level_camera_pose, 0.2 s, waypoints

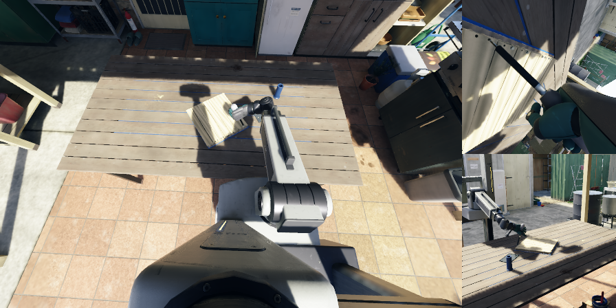R -3 752 576, -62 31 72, -62 37 -69, 0, tips 35 65 101, 18 32 74, 5 29 74, -8 26 68, -19 27 69. Base. Camera 884, 0 93 36, 100 0 0
R499688394438531572438537431000t500500500i500500500m500500500r500500500l500500500 B500500500

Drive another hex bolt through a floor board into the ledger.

R499688394438531572439537430000t498502499i501500500r499501487l502501479
